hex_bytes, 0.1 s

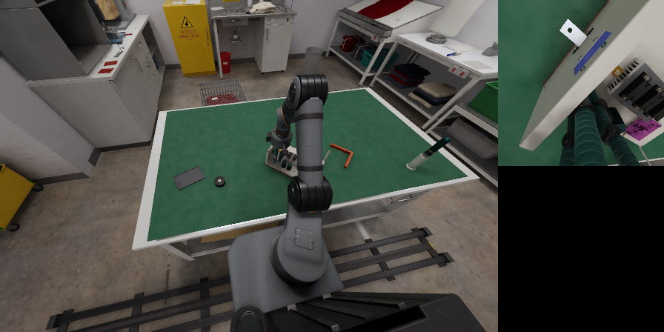R 157 731 590, 0 100 0, 66 0 75, 16. Base. Camera 766, 0 80 60, 100 0 0

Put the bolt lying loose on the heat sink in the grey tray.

8047FF807800800800E0D800800800
